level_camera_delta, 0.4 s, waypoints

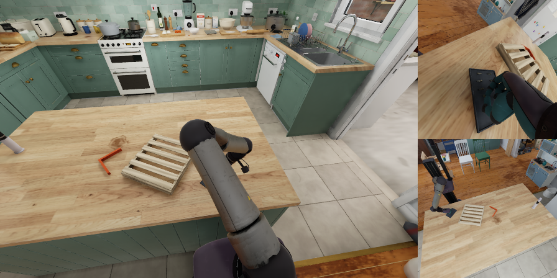R 58 755 461, 2 100 0, -97 2 -22, 0, tips 17 40 106, 20 52 108, 6 43 67, -10 41 60, -22 40 54. Base. Camera 766, 0 71 71, 100 0 0

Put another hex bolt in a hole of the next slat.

R503488555501552502500t500501499i500497498m500500500r500500501l500500500
